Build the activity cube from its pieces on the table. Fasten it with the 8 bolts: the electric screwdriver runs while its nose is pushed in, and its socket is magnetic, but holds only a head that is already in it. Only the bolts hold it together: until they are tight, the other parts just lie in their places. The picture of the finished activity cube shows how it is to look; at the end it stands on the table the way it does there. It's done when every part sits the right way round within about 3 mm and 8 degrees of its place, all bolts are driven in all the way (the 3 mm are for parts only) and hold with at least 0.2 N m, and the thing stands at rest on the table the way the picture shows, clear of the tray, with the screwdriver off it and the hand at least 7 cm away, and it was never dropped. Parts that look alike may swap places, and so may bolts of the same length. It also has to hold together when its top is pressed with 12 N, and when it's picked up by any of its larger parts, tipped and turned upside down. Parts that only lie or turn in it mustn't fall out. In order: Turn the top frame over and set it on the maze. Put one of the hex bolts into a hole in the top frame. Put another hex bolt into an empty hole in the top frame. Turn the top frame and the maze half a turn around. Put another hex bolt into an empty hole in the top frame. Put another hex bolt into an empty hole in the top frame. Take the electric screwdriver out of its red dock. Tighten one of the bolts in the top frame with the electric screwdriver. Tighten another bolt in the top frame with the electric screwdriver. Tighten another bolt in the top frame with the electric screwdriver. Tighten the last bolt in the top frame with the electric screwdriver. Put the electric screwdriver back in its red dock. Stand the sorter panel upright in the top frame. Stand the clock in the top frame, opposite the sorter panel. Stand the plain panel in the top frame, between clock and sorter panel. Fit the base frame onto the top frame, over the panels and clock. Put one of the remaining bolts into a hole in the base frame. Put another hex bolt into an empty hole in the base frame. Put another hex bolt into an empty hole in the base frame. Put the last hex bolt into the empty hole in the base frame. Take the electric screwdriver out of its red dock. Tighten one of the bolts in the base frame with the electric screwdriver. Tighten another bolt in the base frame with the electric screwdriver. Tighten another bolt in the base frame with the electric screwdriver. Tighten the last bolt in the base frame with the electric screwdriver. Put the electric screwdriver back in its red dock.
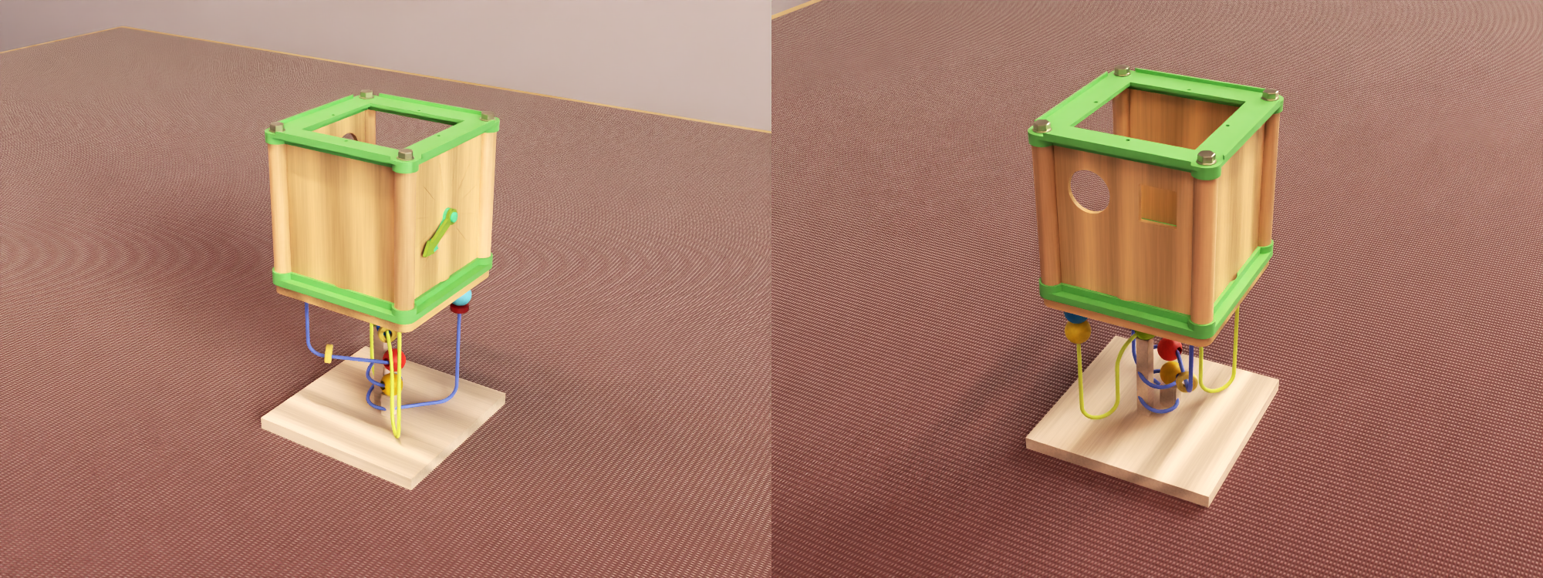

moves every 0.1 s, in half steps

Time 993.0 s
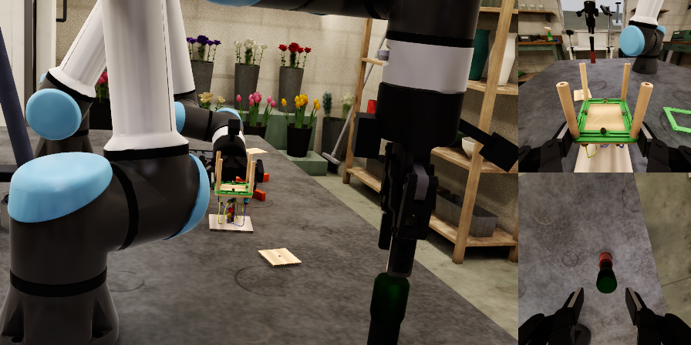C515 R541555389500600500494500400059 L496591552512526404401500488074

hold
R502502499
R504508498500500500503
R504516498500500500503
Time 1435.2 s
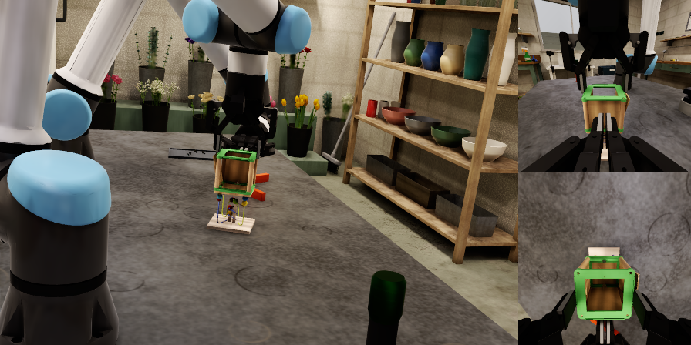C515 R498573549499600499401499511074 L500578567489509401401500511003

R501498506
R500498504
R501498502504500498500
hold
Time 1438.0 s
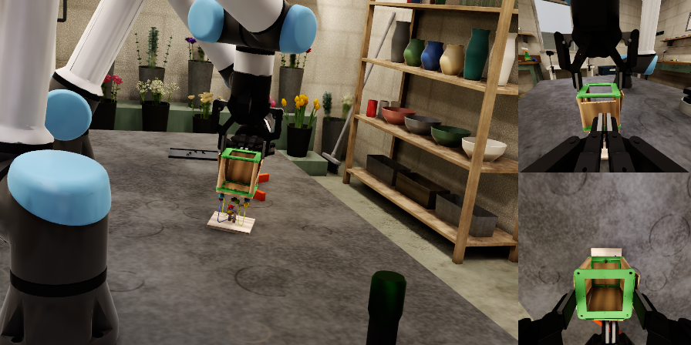C515 R500572548497600501401497511074 L500578567489509401401500511003

R500500500499500498500
R497502499500500496500
R494502501499500494500
R492502502499500494500
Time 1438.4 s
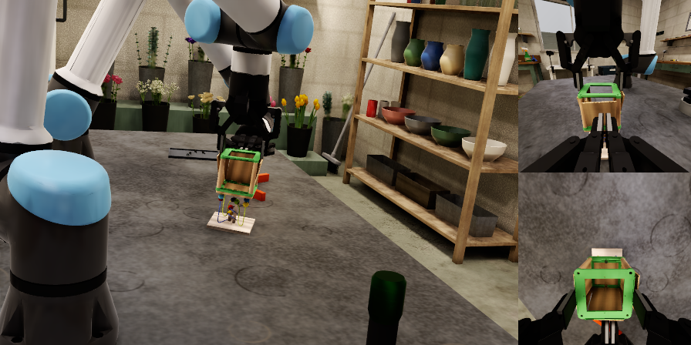C515 R499572548500600501401500511074 L500578567489509401401500511003

R491504500501500493500
R494502501502500495500
R496498502
R496494502499500503500
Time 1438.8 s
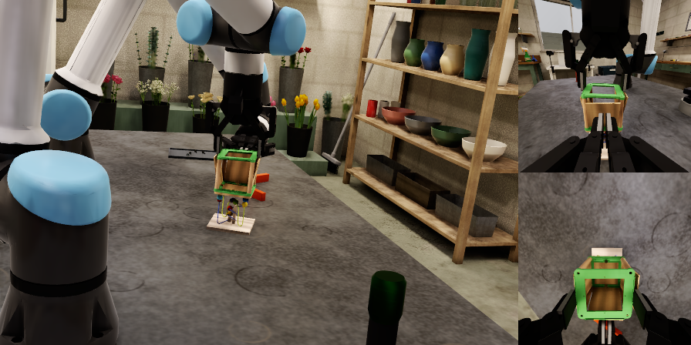C515 R498572548503600501401503511074 L500578567489509401401500511003

R497490499500500504500
R499488498500500504500
R500490500500500504500
R500494500
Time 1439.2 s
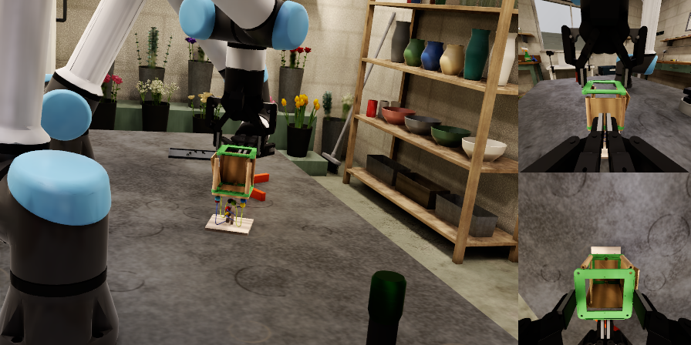C515 R498570548500600501401500511074 L500578567489509401401500511003

R500498500499500503500
hold
R500500500
hold
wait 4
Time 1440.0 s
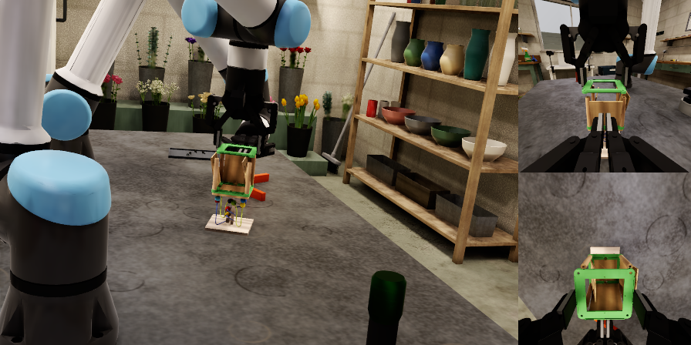C515 R498570548499600501401499511074 L500578567489509401401500511003

hold
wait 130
R500496500
R500488500
R501478497500504500500
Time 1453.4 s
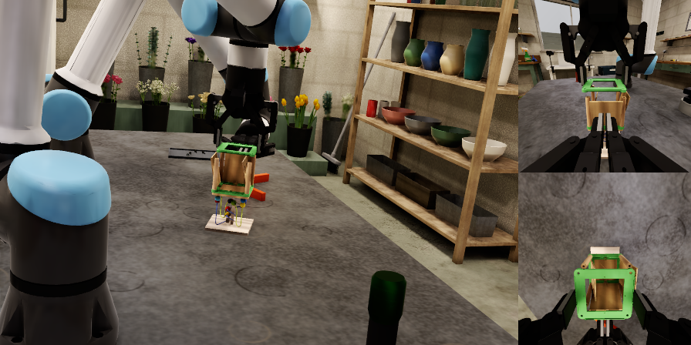C515 R498569548499600501401499511074 L500578567489509401401500511003

R503470494500508500500
R505466488500518500500
R506468478500532500500
R511474469498546501500
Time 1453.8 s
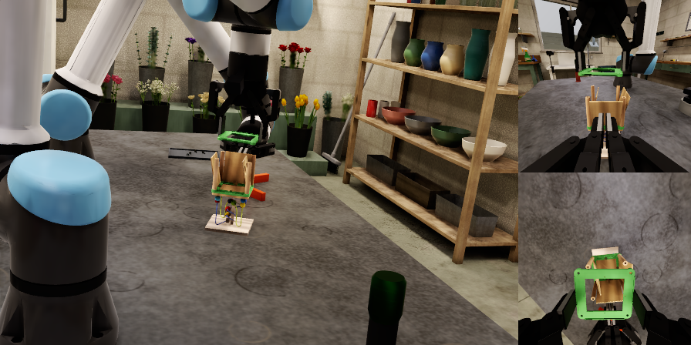C515 R499562545500600501403499525074 L500578567489509401401500511003

R512482464498558501500
R512488459498562501500
R511488458498564501500
R510490456498562501500 L501498506
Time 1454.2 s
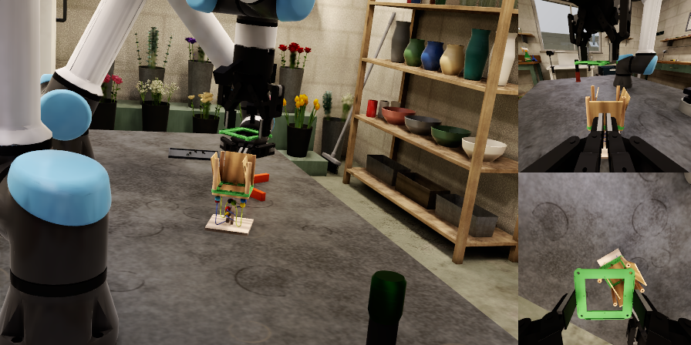C515 R501559538499600501420499560074 L500578567489509401401500511003

R512492455497564499500 L502498517502500499500
R515492456497564499500 L503490523509500500500
R515492456498564501500 L502478521520500498500
R514490454500564500500 L500464509535502497500
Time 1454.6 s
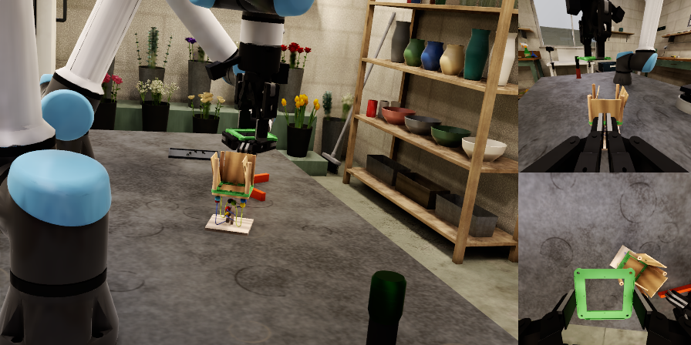C515 R503557528500600500458499591074 L500577570489513402401500511003

R513492457497562499500 L498454492550502496500
R513494457497562499500 L496444480560500493500
R512496455497562499500 L495442471566498492500
R512496455500562500500 L495444466567498493500
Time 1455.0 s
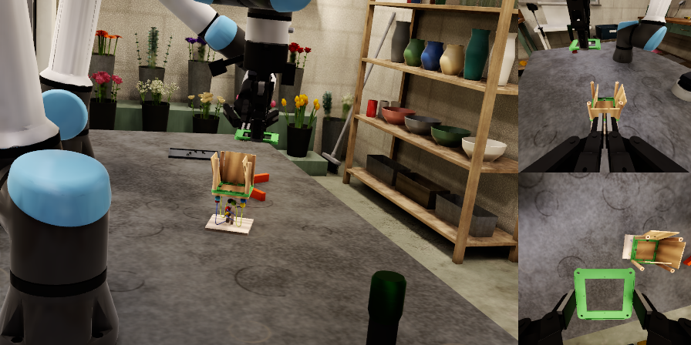C515 R506556517500600500510500599074 L500566568489554416401499512003

R515496456500564500500 L494444460569498492500
R515498456497564499500 L494452455566500492495
R516498455497564499500 L495458448566500492500
R516496453499564498500 L494470442566500492500
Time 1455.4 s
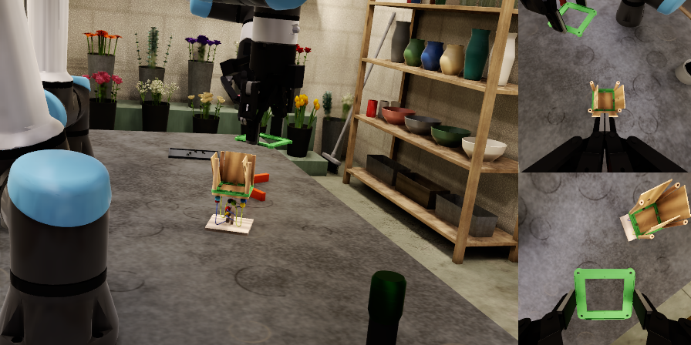C515 R510555507500600499556500583074 L499555559494588452401499511000

R512498455500564500500 L492486439566500492500
R510500456499564498500 L492504443558500494500
R513502457497562499500 L492524456547500495500
R515502456500562500500 L495536471532500496500
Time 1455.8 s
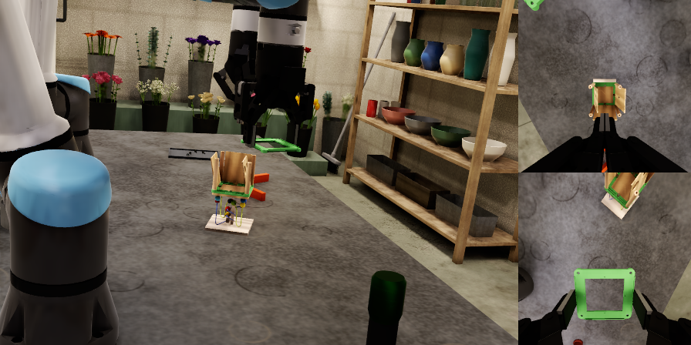C515 R512555497500600499588500547074 L497555548499600493401500511000

R514502454500562500500 L496542484517502498500
R512502455499560498500 L496540493
R510502460497556499500 L498530496502500499500
R509502470497546499500 L500516500
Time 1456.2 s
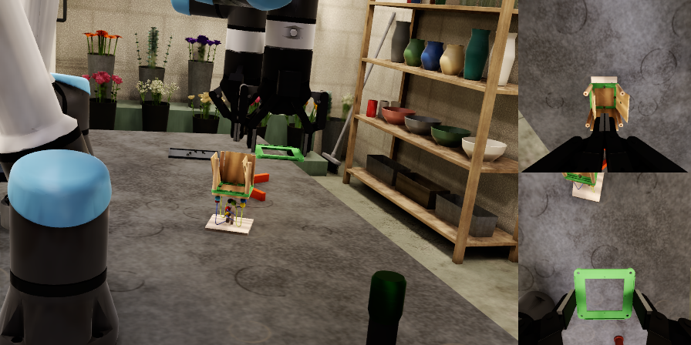C515 R515555488500600499600500504074 L497563545500600501401500511000

R506502481500530500500 L500506500
R505500488500518500500
hold
hold
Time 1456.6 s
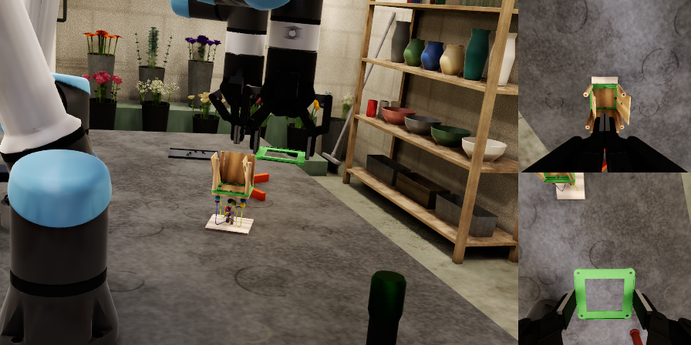C515 R516556485500600499599500488074 L497564545500600501401500511000

hold
R500500500
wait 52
L500502500
L498506501
L496512500
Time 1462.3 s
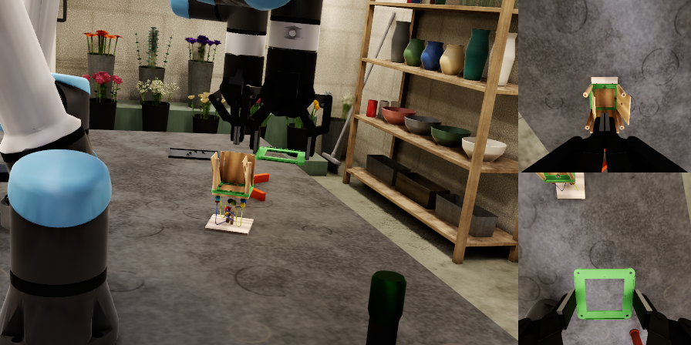C515 R516556485500600499599500489074 L497564545500600501401500511000

L496520500
L494526501
L494526501
L496522500
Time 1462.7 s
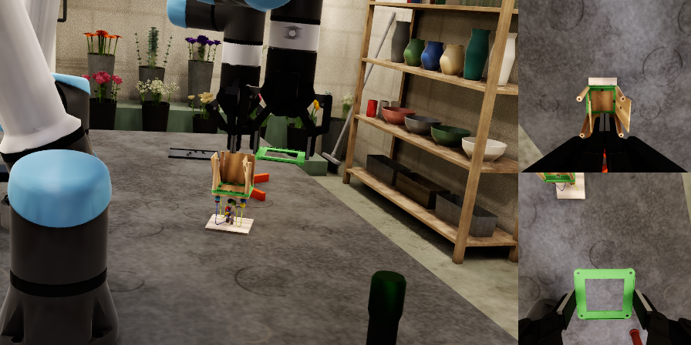C515 R516556485500600499599500489074 L495569546500600501401500511000

L500518500
L502516499
L506510499
L511506499
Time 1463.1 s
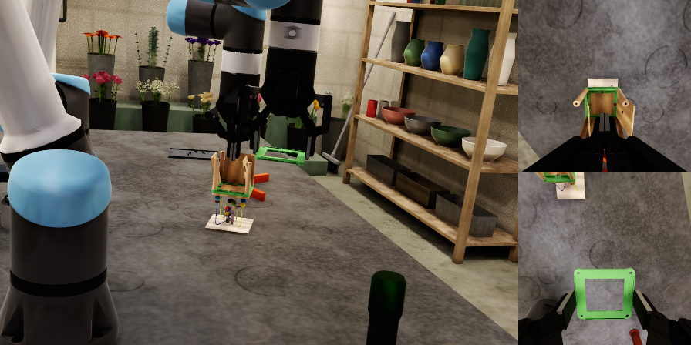C515 R516556485500600499599500489074 L496573545500600501401500511000

L513502500
L515502499
L515500499
L515500499
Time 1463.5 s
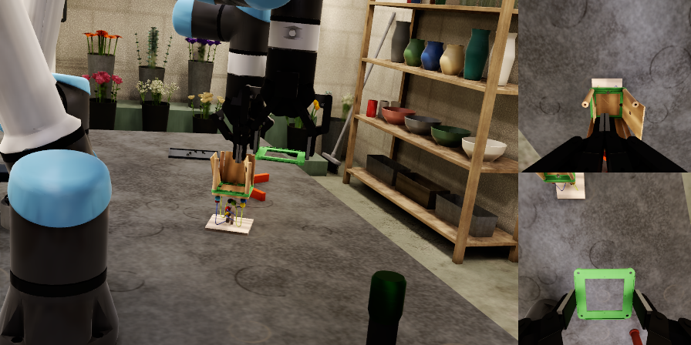C515 R516556485500600499599500489074 L499573545500600501401500511000

L515500499
L515500499
L513500500
L512500498
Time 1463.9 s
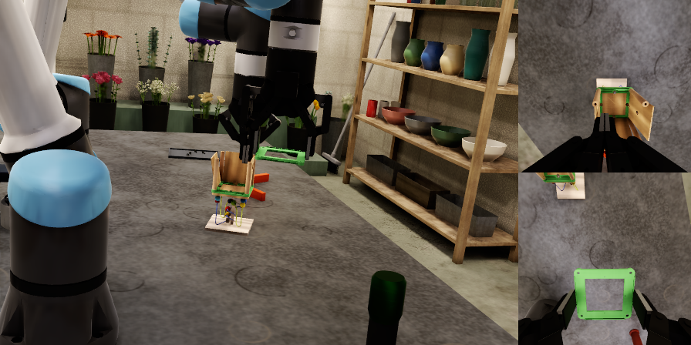C515 R516556485500600499599500489074 L502573545500600501401500511000

L508500498
L504500500
hold
hold
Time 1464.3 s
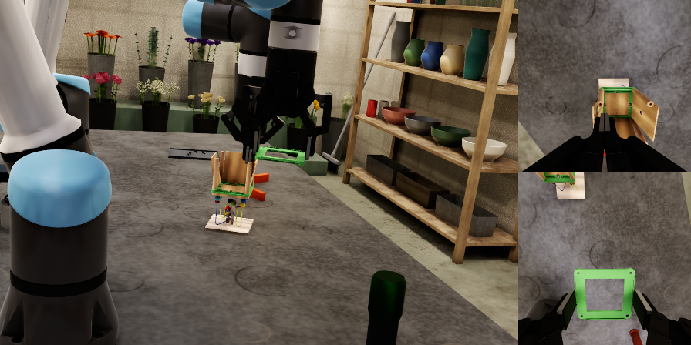C515 R516556485500600499599500489074 L503573545500600501401500511000

hold
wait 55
L500498500
L500490500
L500480500
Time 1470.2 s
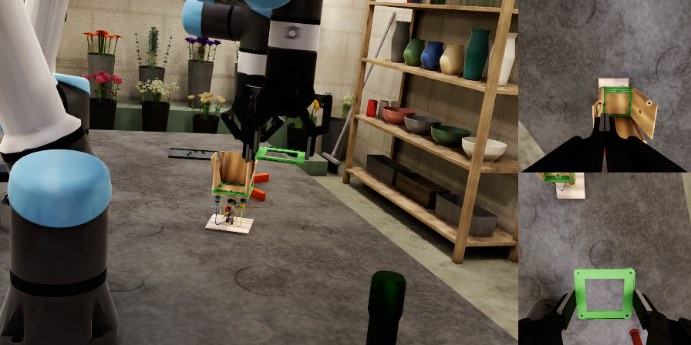C515 R516556485500600499599500489074 L503572545500600501401500511000

L500468500498500501500
R497500504 L499456503496500500500
R494498514 L498444505487500500500
R490498533 L498438513475500504500
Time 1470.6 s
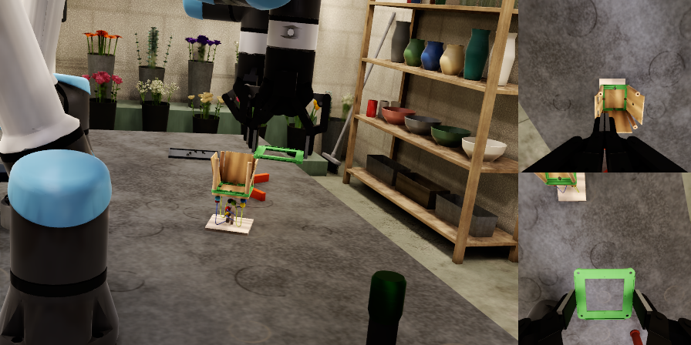C515 R515556486500600499599500489074 L503563545500600496401500511000

R481498553 L496434527460500506500
R474500571 L493440538449502507500
R471498586 L494454551440502507500
R472500592 L496480559437500509514
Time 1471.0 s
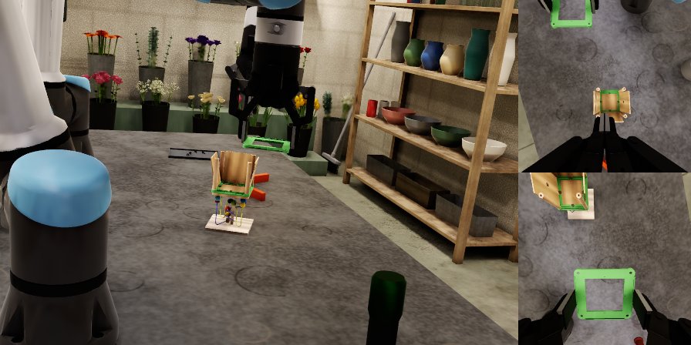C515 R511555500500600498599499489074 L502551553495593462401500512000

R472502595 L495510562434500508506
R470504591 L495538557434500508500
R467508595 L495560550434500508500
R466512598 L496574543434500508500
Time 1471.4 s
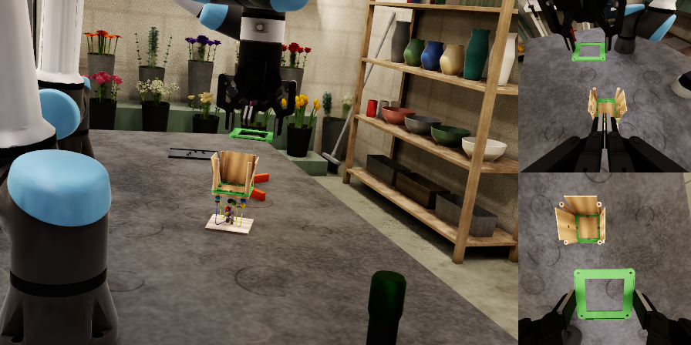C515 R503557524501600497599499489074 L500559566490559420401500512002

R468516592 L496576534436500507500
R469520585 L495574528439500508500
R475528568 L497564515447500506500
R482534551 L498556501455500506500
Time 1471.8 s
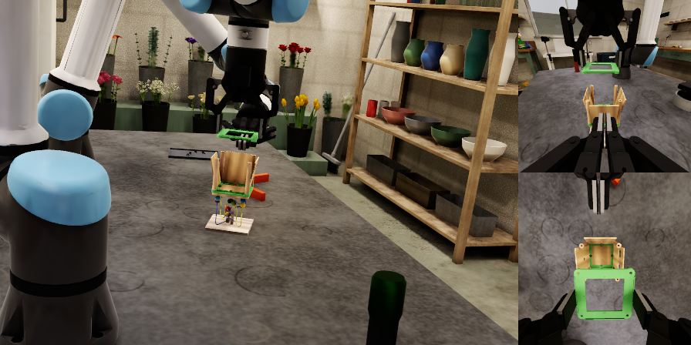C515 R497562541500600497599499489074 L499574570488520403401500512002

R491538530 L497540486471500505500
R497536515502500499500 L495524478483502502500
R501528506 L495512478
R500518500 L498506483
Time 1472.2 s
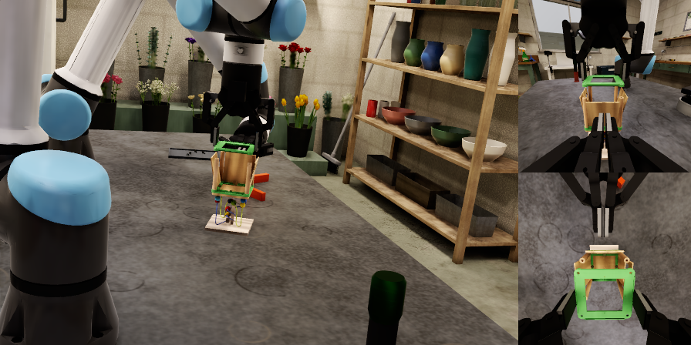C515 R496568544501600498599499489074 L498578566488509401401500512002

R502508499
hold
R500500500
hold
R500500500
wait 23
R501502502504500500500
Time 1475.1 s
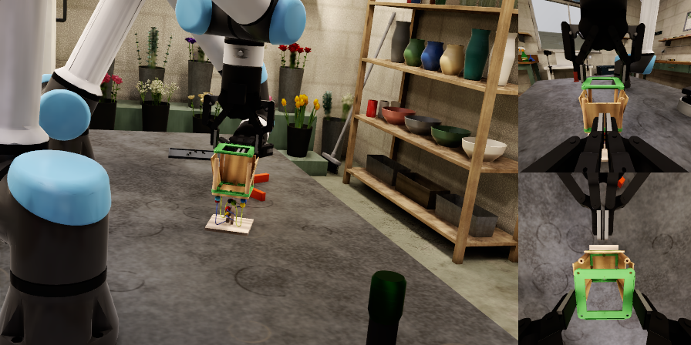C515 R496569544501600498599499489074 L498578565487509401401500513002

R500504504511500499500
R498506505518500499500
R499504507521500498500
R499506507517500498500
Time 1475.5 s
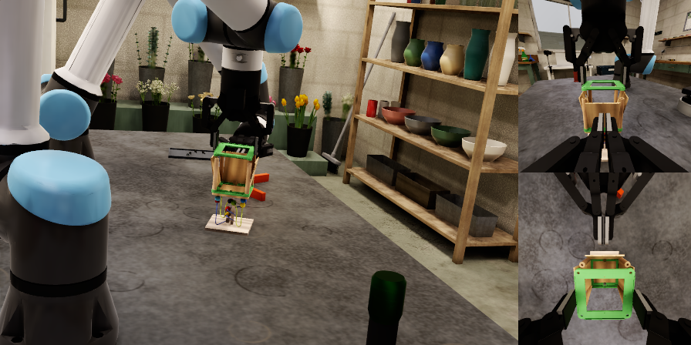C515 R496570545502600510599499488074 L498578565487509401401500513002

R500508504511500499500
R501506502506500499500
R501502502
R500502504
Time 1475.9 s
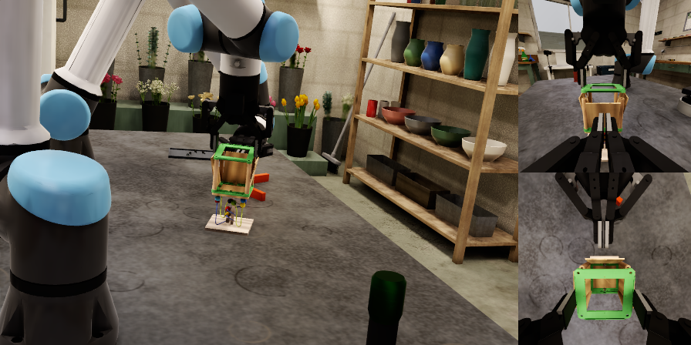C515 R496571546503599515599499488074 L498578565487509401401500513002

hold
R499500503
hold
R499500503
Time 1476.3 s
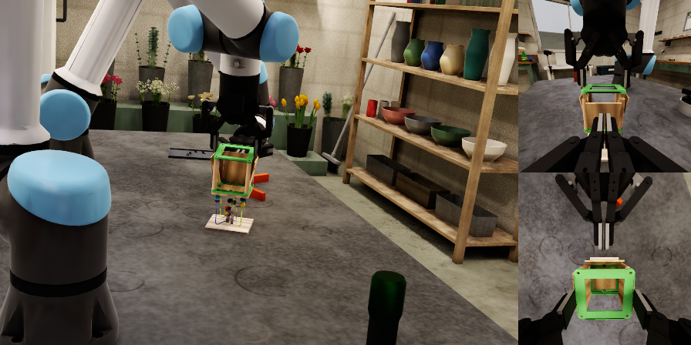C515 R496571547503599515599499488074 L498578565487509401401500513002

hold
R502502499
R504502498
hold
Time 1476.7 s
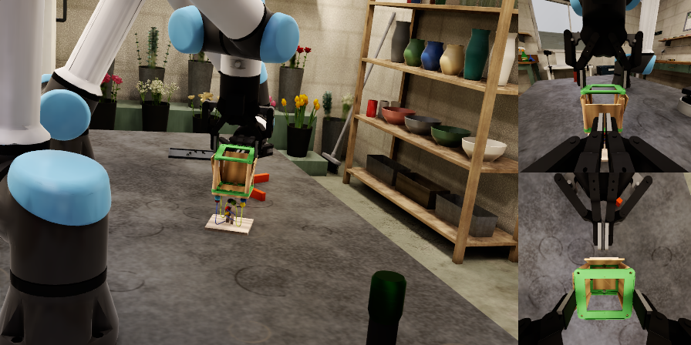C515 R497572547503599515599499488074 L498578565487509401401500513002

hold
R498500501498500501500
R498502501494500501500
R498504501489500501500
